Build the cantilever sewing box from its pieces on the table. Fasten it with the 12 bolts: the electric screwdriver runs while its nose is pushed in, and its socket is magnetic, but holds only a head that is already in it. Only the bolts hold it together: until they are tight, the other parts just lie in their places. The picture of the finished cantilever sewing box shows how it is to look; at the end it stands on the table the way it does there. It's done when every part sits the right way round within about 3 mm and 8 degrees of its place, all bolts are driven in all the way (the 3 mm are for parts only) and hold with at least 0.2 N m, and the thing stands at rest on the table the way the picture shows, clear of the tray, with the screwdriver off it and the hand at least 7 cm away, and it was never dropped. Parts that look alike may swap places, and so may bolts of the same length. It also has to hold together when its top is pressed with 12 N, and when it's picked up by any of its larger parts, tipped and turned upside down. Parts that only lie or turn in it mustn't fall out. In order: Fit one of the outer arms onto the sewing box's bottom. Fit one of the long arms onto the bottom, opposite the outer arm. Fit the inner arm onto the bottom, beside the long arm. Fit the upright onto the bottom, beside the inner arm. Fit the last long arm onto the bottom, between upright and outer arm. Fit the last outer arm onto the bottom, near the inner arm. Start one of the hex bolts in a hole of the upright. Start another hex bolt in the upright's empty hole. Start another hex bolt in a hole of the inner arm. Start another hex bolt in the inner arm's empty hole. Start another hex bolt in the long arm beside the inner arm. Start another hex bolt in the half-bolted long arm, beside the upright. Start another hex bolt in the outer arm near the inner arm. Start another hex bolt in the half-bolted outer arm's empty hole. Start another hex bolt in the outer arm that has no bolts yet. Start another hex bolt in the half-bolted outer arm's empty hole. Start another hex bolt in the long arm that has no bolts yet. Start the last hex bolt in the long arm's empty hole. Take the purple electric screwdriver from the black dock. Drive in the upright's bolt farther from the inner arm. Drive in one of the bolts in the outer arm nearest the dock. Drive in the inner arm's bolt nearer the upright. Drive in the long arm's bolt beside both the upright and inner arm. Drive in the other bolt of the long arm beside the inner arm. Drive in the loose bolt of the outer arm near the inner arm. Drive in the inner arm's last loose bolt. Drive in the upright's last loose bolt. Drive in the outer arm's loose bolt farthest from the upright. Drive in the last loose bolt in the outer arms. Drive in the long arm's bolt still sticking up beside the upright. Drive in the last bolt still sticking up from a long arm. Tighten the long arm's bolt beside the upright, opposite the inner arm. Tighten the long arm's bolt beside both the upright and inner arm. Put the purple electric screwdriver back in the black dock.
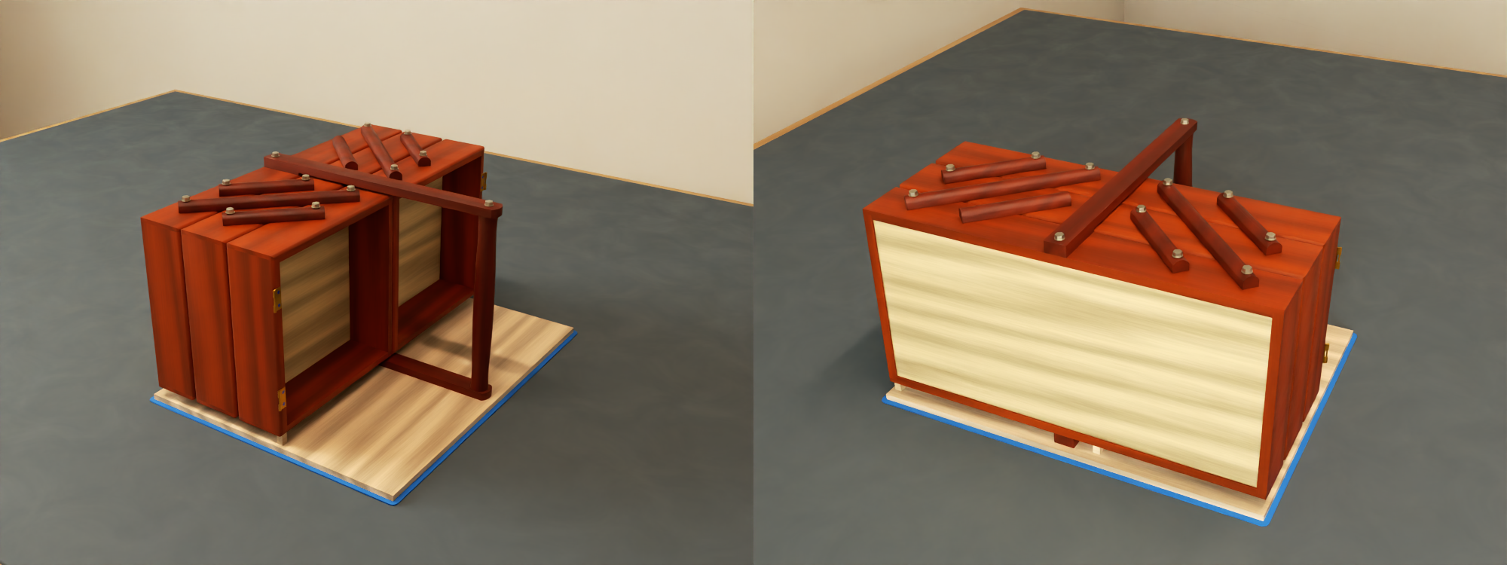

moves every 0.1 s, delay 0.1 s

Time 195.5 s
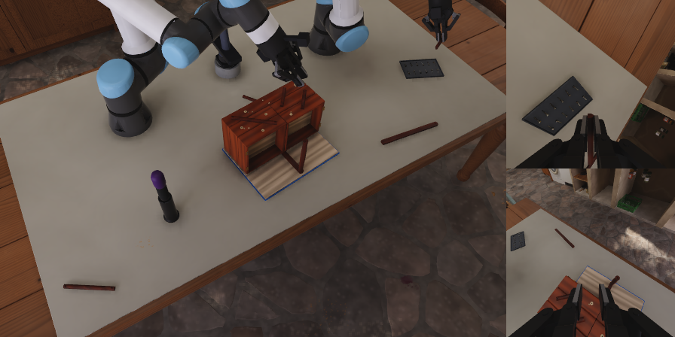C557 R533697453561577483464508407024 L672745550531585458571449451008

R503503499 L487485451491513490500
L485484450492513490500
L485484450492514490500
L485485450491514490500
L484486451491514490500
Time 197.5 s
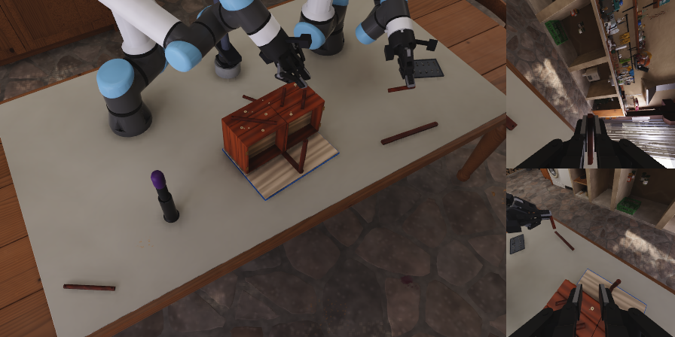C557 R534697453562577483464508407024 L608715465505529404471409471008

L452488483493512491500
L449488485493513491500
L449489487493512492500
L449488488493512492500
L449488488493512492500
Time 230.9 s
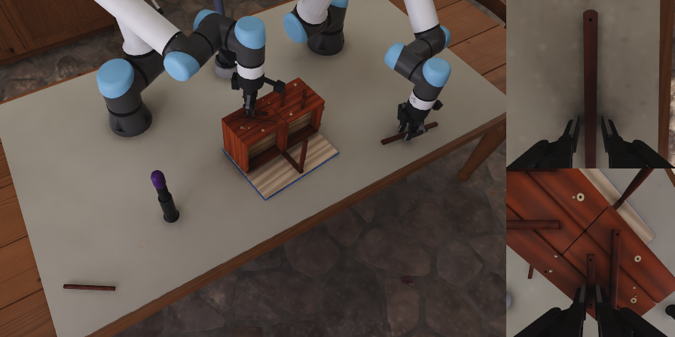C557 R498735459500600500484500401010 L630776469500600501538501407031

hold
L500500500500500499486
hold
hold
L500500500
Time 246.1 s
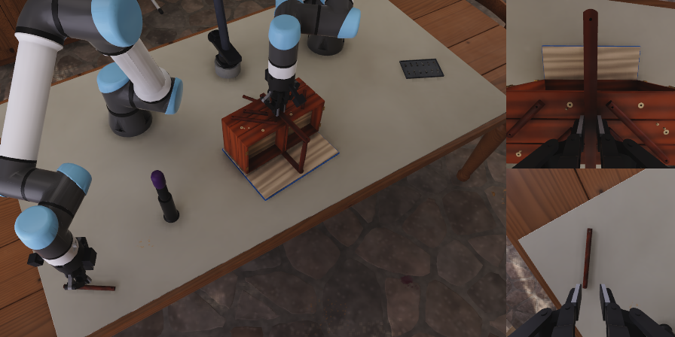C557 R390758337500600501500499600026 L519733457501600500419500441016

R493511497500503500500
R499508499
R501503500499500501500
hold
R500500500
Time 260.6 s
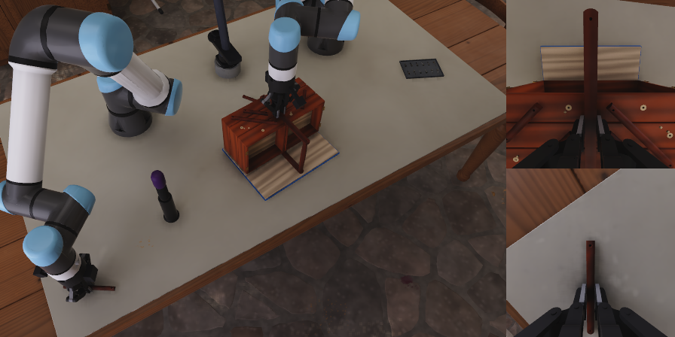C557 R387776336500600500505500600010 L519734457501600500419500442015

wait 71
L500501500
hold
L500499500
hold
L500498501
hold
L499498501
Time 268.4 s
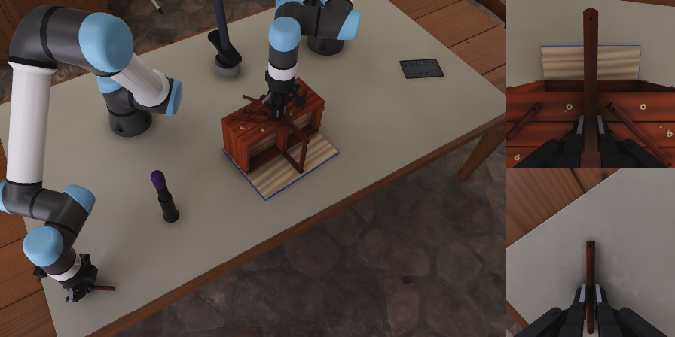C557 R387776336500600500505500600010 L519734457501600500419500442015

L499499501
hold
L500500501
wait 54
L500501500
L500502500499500500500
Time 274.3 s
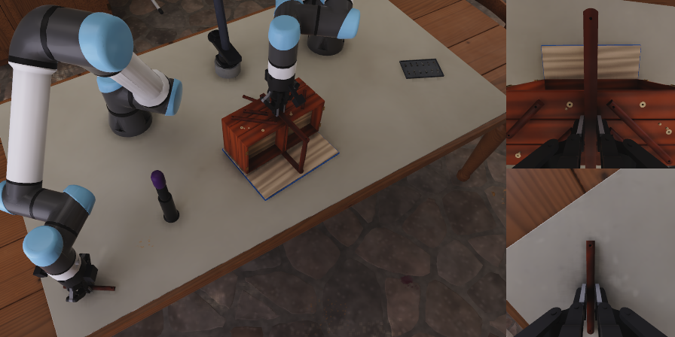C557 R387776336500600500505500600010 L519734458501600500419500442015

L500502500
L500501500
L500501500
L500502500
hold
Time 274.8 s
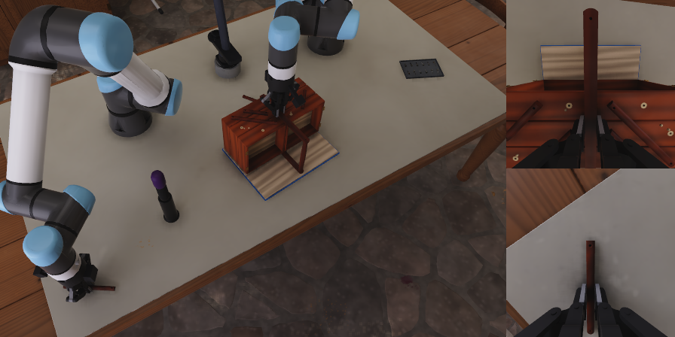C557 R387776336500600500505500600010 L519735458501600499419500442015

L500501500
hold
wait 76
L500501500500500499500
hold
hold
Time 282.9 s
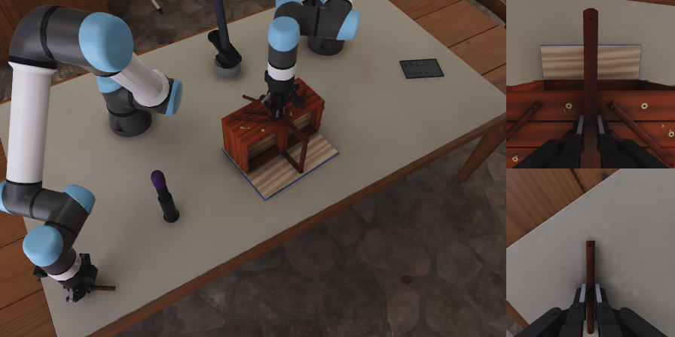C557 R387776336500600500505500600010 L519735458501600499419501442015

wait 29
L500501500500500500514
L500501500500500500507
hold
hold
hold
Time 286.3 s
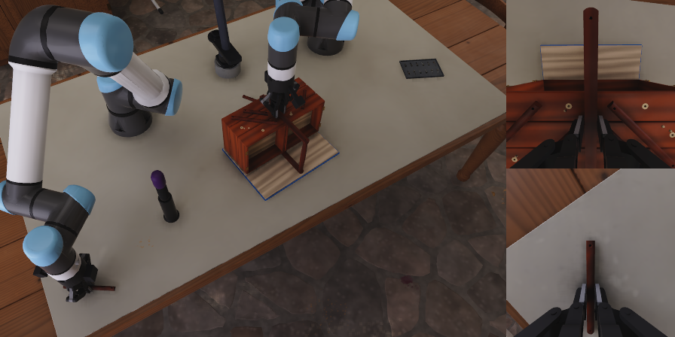C557 R387776336500600500505500600010 L519735458501600500419501442022

R500497500 L500499500
R500492500 L500497500
R501485501500498500500 L500491500
R503479502499496501500 L500486500
R507472503497490503500 L498481505500498500500
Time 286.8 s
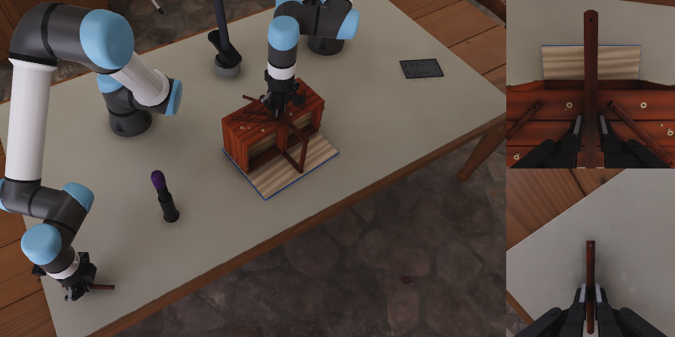C557 R387771337500600500503500600010 L519732458501600499419501442023

R512469506496482505500 L495479512500497500504
R518469508494474507500 L492480520500495500500
R523470511493468509500 L489484529501492500500
R526470513491463510500 L486490538500490500500
R527471513491461510500 L484497544500489500500
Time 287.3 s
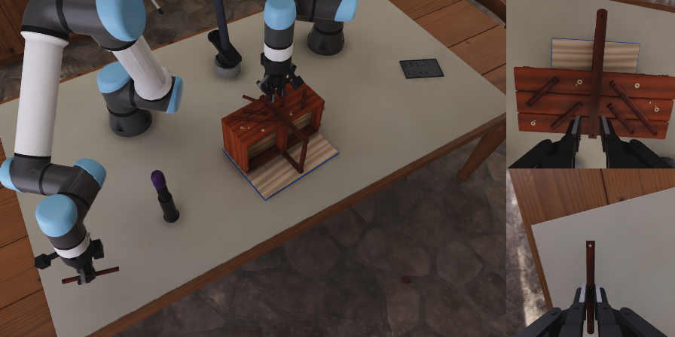C557 R398753342490598484451509587010 L514722471501600499426500432027

R528472513491461511500 L483502545501488501500
R528472514491461512500 L483506544501488501500
R527471515491462513500 L485513541501489500500
R526471515491462515500 L486521537501490500500
R525471516491464518500 L487531532501492500500
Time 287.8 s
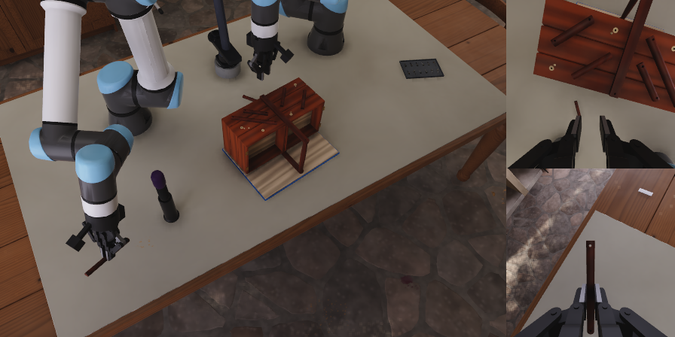C557 R413738349488591460405501530010 L505728493501600499443500418027

R524471517491465520500 L489538528501493500500
R525470518491465521500 L490543526500493501500
R524471518491465521500 L491544524500493501500
R524471518490466522500 L492542521500495501500
R524471517490467522500 L494538516500496501500
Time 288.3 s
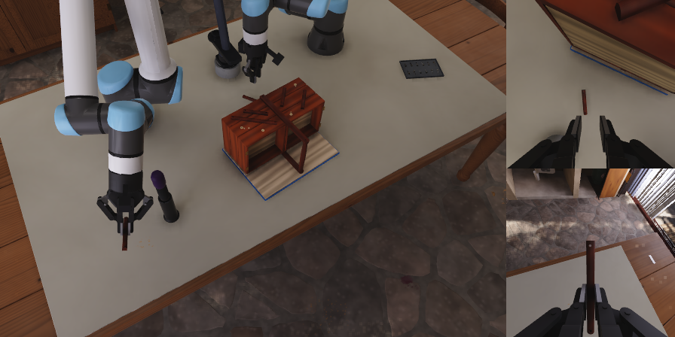C557 R426722359490577437412463470010 L500750507501600500453501412027

R523470518490468524500 L496531511500497500500
R522470519489469525500 L498524507500498500500
R522470520488470526500 L499516504
R521472520487472527500 L500508501
R520476521486473529500 L500503500
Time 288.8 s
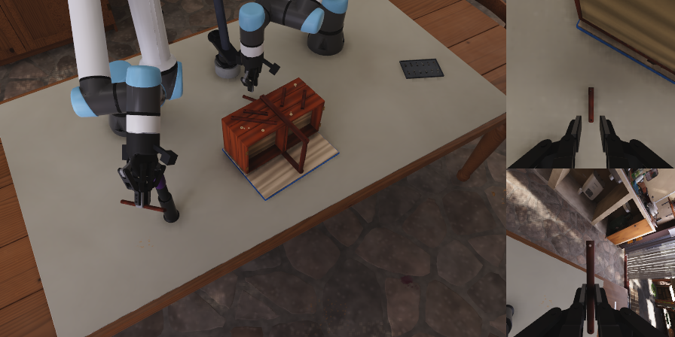C557 R437707368498561421460427445010 L499761511501600500456501410027

R519483522486475529500 L500501500
R519492522485477530500
R518499523483479531500
R517506523482482532500
R516510524481484533500
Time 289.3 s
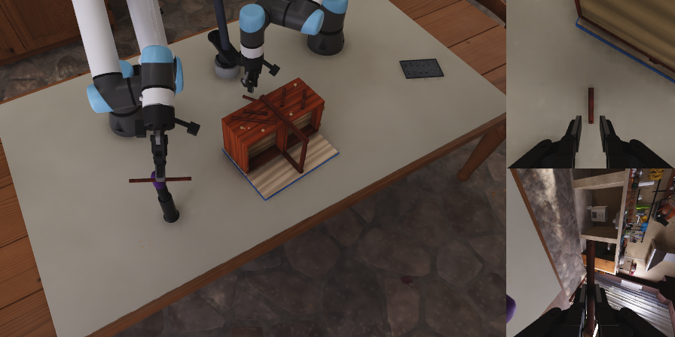C557 R447701381508538408530411466010 L499762511501600500456501410027

R515512524481486533500
R514512525480488533500
R514511524479489532500
R513511523479489531500
R511510520482490527500
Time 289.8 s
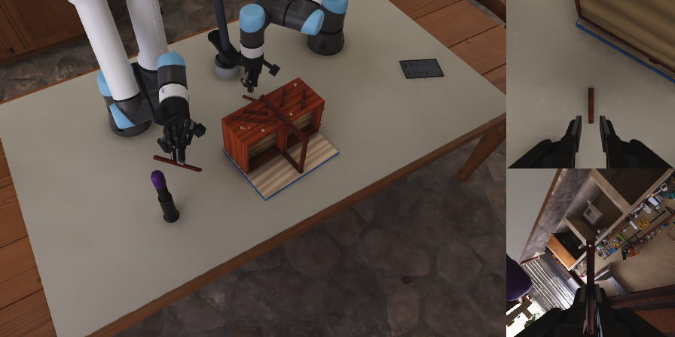C557 R455706395516511402581442507010 L499762511501600500456501410027

R510508516485492522500
R507506510490495515500
R505504506494497509500
R502503502497498504500
hold
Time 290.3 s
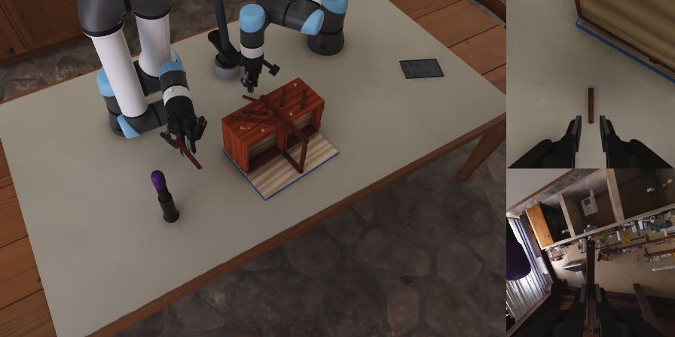C557 R459709402526498403593473525010 L499762511501600500456501410027

hold
hold
hold
hold
R500500500
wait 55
R502500501501500500500 L500502500
R505500504503500501500 L500504500
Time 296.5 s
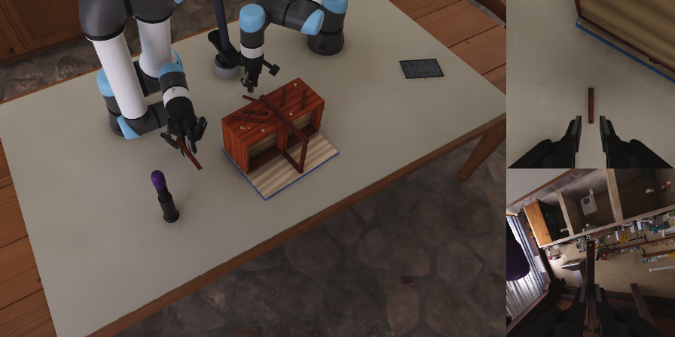C557 R459709402526498403593473526010 L499762511501600500456501410027

R511501510508501502500 L500509500
R518502517512501502500 L499513500
R525503524517501503500 L500517500
R532502531521501504500 L500519500
R536502536524501505500 L500518500
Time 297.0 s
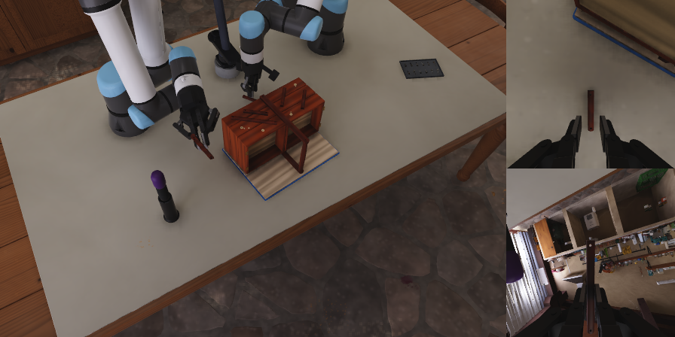C557 R472710413524525406595472516010 L499771511501600501456501410027

R536502538525501505500 L500515500
R536504539525501505500 L500512500
R536506539525501504500 L500508500
R535508538525501504500 L500505500
R536510538525500504500 L500502500499500501485
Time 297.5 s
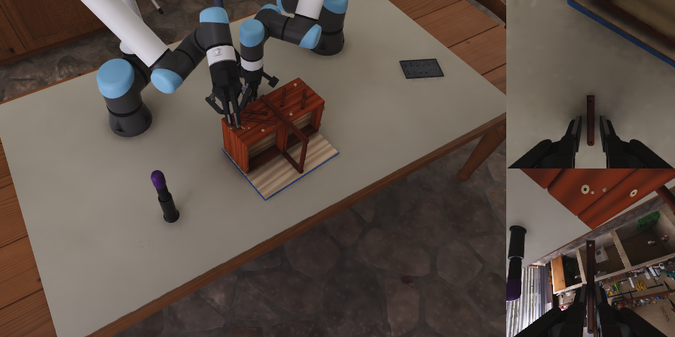C557 R490713431517560422597476503010 L499775511501600500456501410027

R536511537525500504500 L500501500
R536511537525501504500 L500500500500500500474
R537511538525501504500
R537512538525501504500
R537512539525501504500
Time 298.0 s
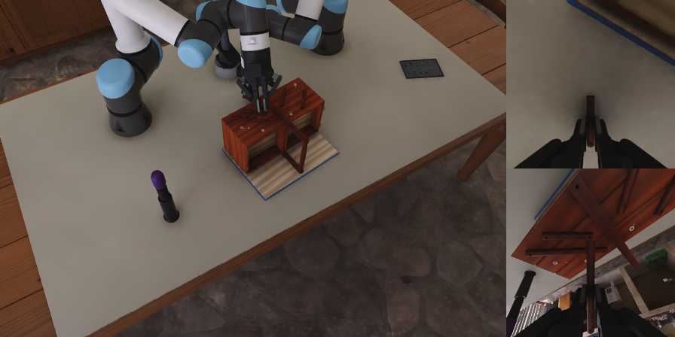C557 R512720453509590458599486490010 L499776511500600500456500410010

R536512538525501503500
R536512536524501503500
R533512532522501503500
R528513527518501503500
R522515520514501502500
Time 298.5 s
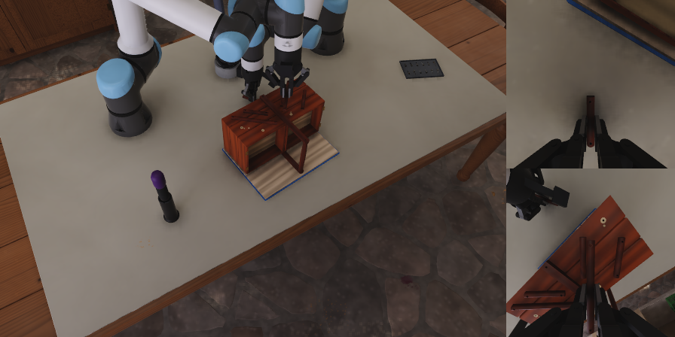C557 R527726470502599490599496485010 L499776511500600500456500410010

R514515513510501501500
R507514507
R503510502502500499500
R501507500
R500503500
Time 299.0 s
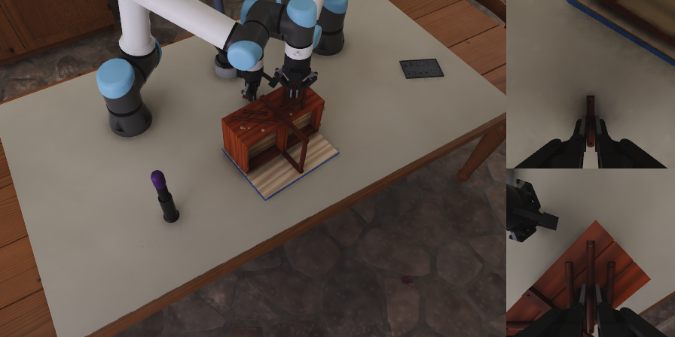C557 R531732473502600499599498484010 L499776511500600500456500410010

hold
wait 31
R500501500
hold
R500502499
R500503499
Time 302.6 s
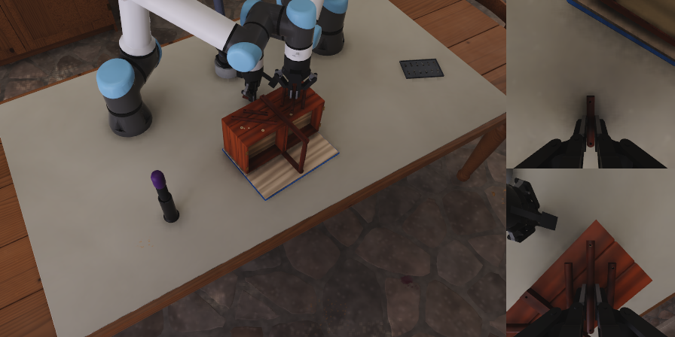C557 R531732473502600499599498484010 L499776511500600500456500410010

R500504500
R500503500
R500503500
R500502500
R500502500
